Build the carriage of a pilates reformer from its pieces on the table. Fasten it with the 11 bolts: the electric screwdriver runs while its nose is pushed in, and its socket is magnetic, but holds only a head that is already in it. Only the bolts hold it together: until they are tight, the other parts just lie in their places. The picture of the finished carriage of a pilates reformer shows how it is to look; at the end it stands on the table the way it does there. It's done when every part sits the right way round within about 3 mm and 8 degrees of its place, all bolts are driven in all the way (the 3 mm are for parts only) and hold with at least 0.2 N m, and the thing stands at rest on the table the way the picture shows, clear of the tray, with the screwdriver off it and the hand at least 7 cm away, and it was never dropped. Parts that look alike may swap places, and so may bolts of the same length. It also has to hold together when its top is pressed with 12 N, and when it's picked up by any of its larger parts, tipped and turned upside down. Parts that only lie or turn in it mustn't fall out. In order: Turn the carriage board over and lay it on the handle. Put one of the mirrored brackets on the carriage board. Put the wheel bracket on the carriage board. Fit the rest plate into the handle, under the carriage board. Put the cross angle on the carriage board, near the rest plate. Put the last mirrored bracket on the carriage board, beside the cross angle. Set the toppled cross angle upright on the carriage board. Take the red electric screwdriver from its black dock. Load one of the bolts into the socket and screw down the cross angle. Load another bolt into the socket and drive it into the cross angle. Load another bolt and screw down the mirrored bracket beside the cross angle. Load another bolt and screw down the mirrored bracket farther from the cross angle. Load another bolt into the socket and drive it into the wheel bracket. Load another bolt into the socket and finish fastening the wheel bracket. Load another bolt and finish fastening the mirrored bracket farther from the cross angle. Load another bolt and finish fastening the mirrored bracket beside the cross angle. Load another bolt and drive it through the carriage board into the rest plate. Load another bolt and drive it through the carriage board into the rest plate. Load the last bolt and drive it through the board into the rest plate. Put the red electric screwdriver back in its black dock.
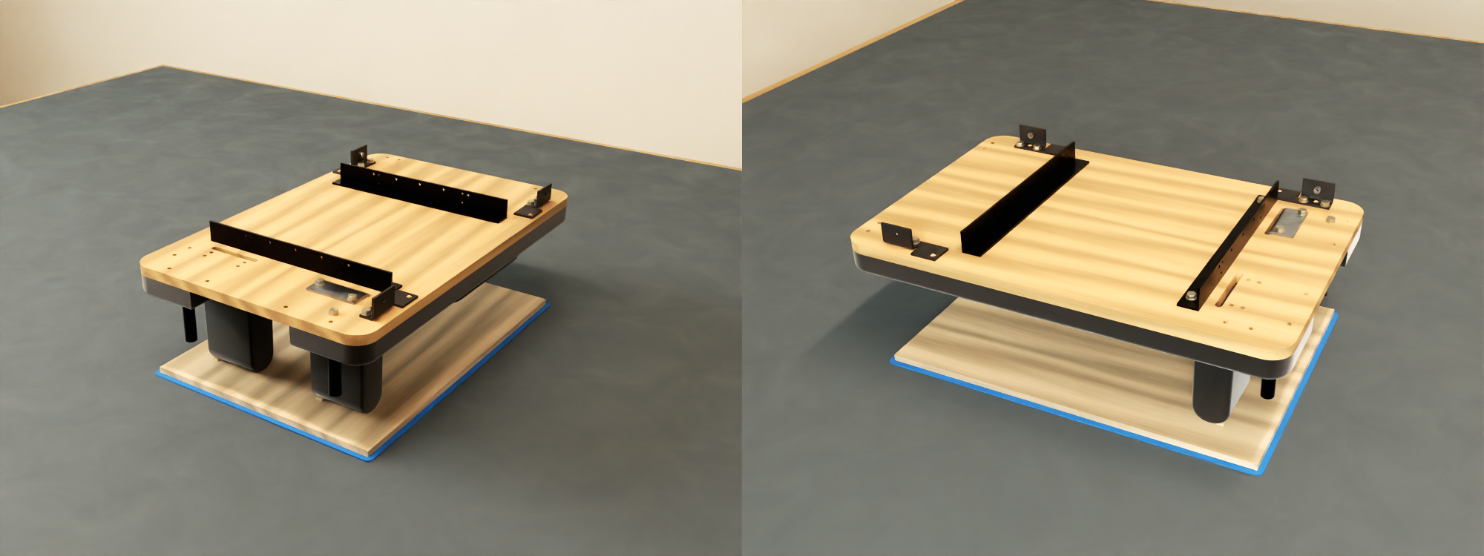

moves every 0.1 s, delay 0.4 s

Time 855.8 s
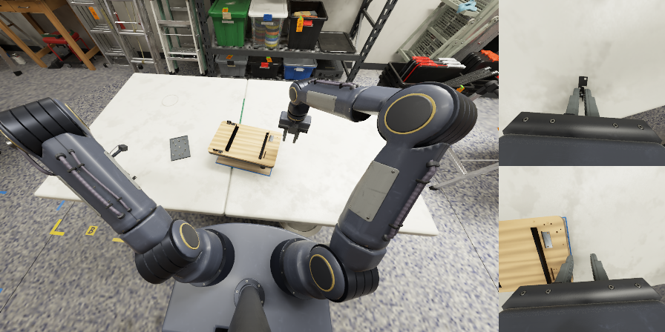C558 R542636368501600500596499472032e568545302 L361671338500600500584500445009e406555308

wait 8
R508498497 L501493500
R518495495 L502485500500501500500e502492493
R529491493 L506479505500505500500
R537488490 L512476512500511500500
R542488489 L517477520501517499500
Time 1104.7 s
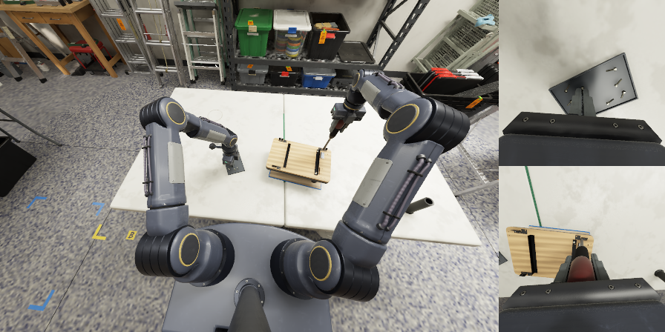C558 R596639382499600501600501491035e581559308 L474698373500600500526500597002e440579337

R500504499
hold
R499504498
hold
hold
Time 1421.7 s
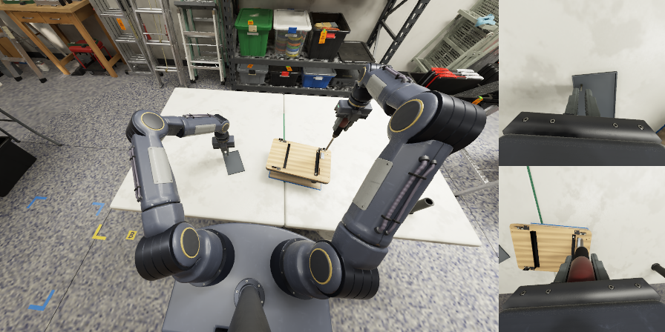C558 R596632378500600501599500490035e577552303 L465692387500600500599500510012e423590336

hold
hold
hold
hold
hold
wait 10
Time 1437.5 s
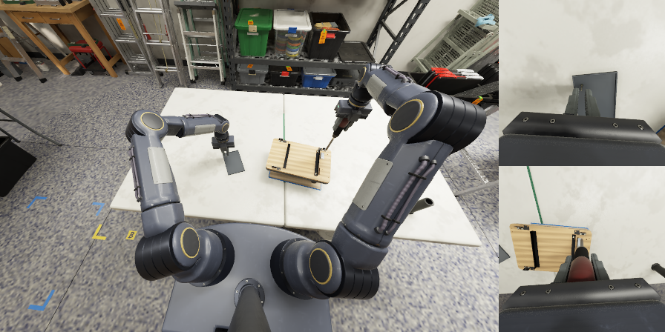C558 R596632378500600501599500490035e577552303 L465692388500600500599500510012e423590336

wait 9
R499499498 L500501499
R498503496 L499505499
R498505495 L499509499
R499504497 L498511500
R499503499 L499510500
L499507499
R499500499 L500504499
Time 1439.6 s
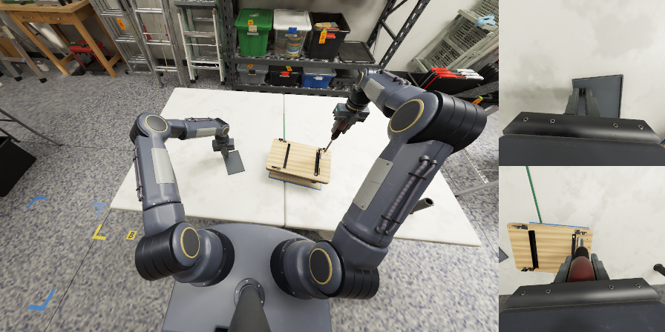C558 R595635377500600501599500489035e577552303 L465697388500600500599500510012e424594337

R499500499
L500499499500500500488
hold
R500498499
hold
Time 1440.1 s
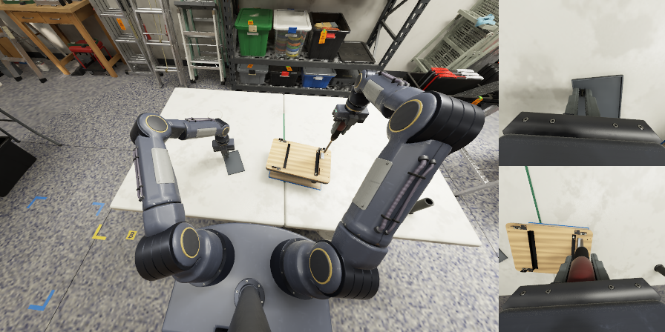C558 R595637377500600501599500489035e577553303 L465698388500600500599500510012e424594337

hold
hold
hold
L500499499
hold
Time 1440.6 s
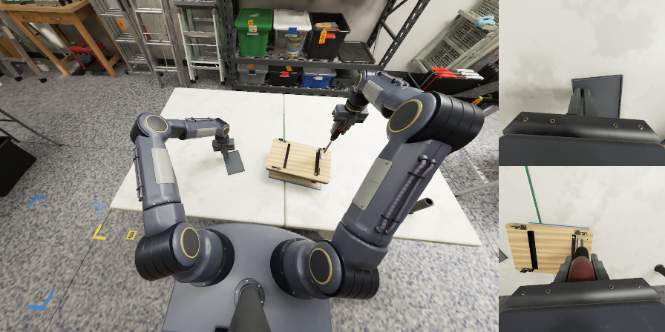C558 R595637377500600501599500490035e577553304 L465697388500600501599500510000e424593337

hold
L499500499
hold
L499500499500500500514
L500500499500500500510
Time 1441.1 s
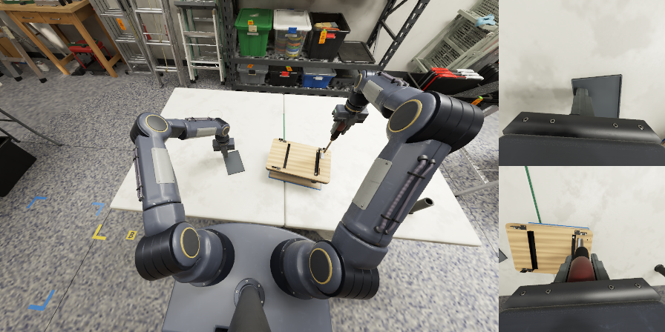C558 R595637377500600501599500490035e577553304 L465697388500600500599500510000e424593337

hold
hold
hold
hold
hold
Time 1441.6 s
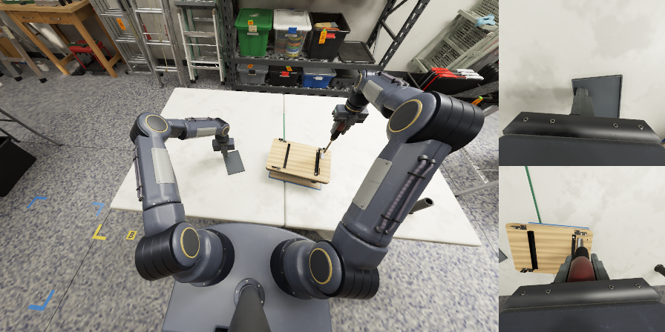C558 R595637377500600501599500490035e577553304 L465697388500600500599500510000e424593337

L499497499
L499493499
L499489499
L500488499
L500489499
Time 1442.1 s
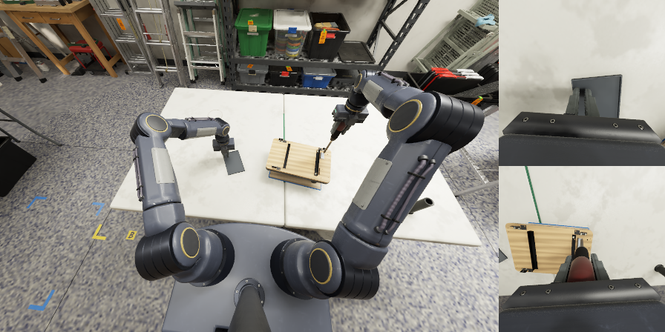C558 R595637377500600501599500490035e577553304 L465697388500600500599500510010e424593338

L500490499
L500493499
hold
hold
hold
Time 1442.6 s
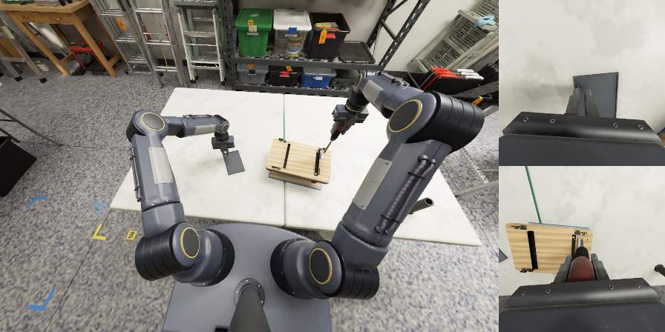C558 R595637377500600501599500490035e577553304 L465692388500600500599500510010e423590336

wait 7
R500501499
R500503499
R500504498
R499504498
R499504499
R500504499
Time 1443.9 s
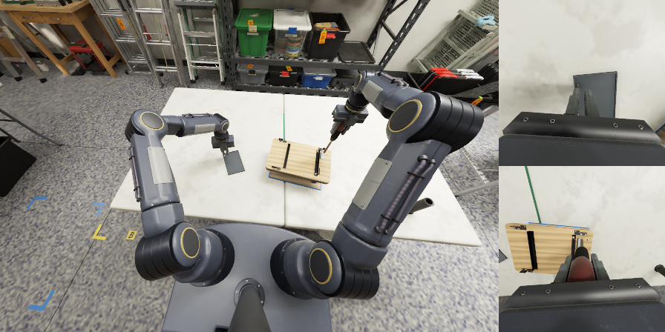C558 R595638377500600501599500489035e577553304 L465691388500600500599500510010e423589336

R500503499
hold
hold
R500503499
R500504499
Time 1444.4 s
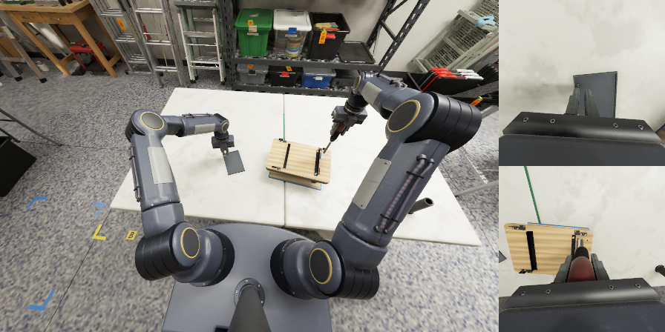C558 R595638377500600501599500490035e578553304 L465691388500600500599500510010e424589336

hold
hold
R499504498
hold
hold
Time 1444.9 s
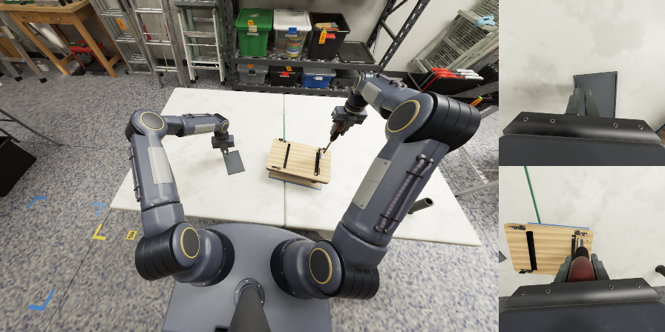C558 R595638377500600501599500490035e578553305 L465691388500600500599500510010e424589336

R500503498
hold
R500504498
hold
R500504499
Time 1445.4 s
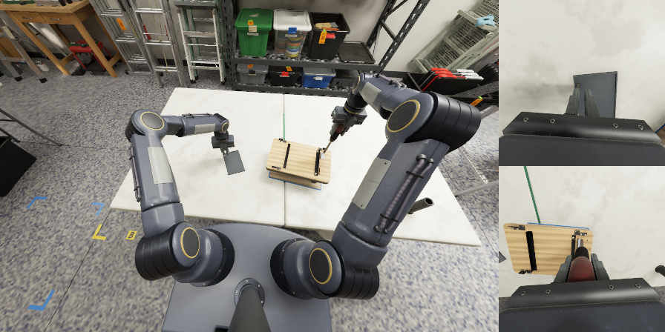C558 R595639377500600501599500489035e578553305 L465691388500600500599500510010e424589336

hold
hold
hold
hold
hold
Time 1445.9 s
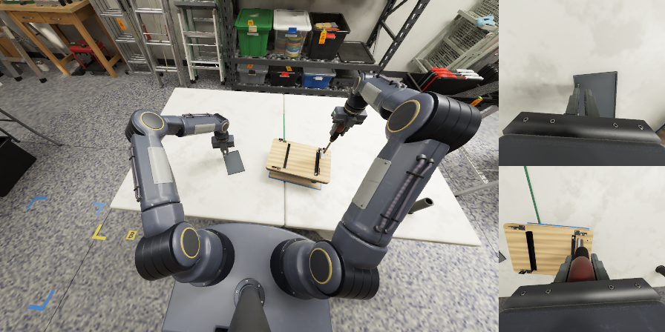C558 R595639377500600501599500490035e578553305 L465691388500600500599500510010e424589336

hold
hold
hold
R500504498
hold
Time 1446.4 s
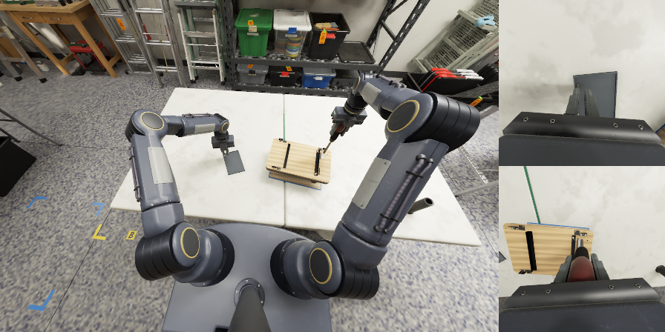C558 R595639377500600501599500490035e578554305 L465691388500600500599500510010e424589336

hold
hold
hold
R500504499
hold
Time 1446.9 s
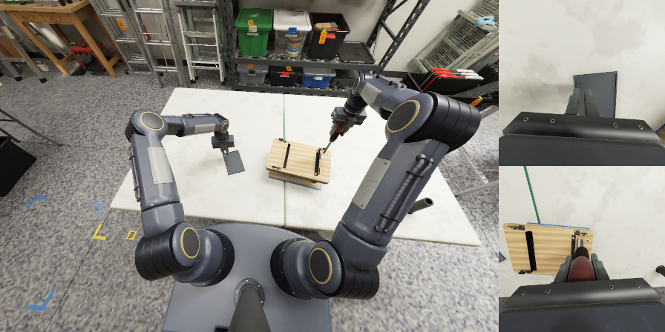C558 R595639377500600501599500490035e578553305 L465691388500600500599500510010e424589336

hold
hold
hold
hold
R500504498
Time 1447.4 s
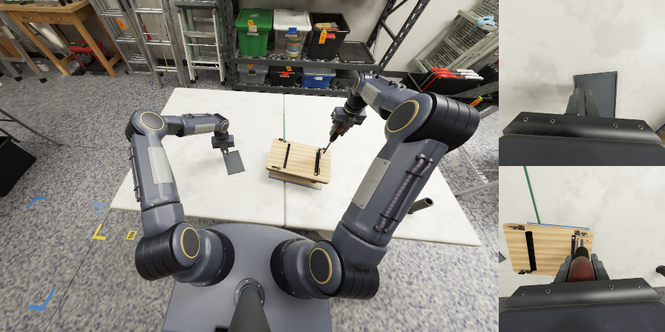C558 R595639377500600501599500490035e578554305 L465691388500600500599500510010e424589336

hold
hold
hold
hold
R500504499
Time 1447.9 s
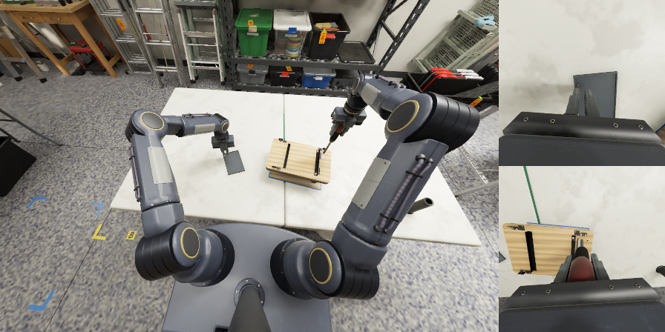C558 R595640377500600501599500490035e578554305 L465691388500600500599500510010e424589336

hold
hold
hold
hold
R500504498
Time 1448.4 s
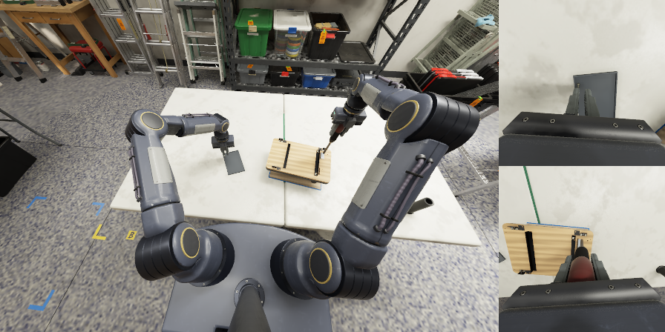C558 R595640377500600501599500490035e578554305 L465691388500600500599500510010e424589336

hold
hold
hold
hold
hold
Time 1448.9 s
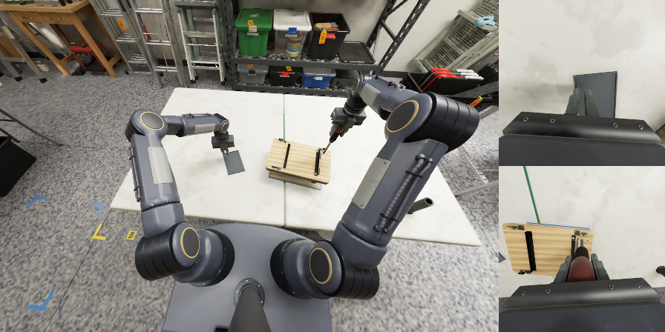C558 R595640377500600501599500490035e578554305 L465691388500600500599500510010e424589336

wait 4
R500501499
R498499499500500499500
R491500498501500492500
R482502496501500485500
R474503496502500479500
R471506497501500476500
